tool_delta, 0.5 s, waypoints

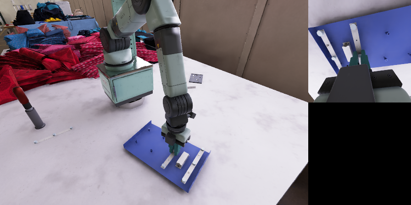R 67 504 382, 1 100 -1, -79 2 61, 12. Camera 553, -2 58 82, 100 3 0

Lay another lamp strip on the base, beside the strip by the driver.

R500500504500500500492
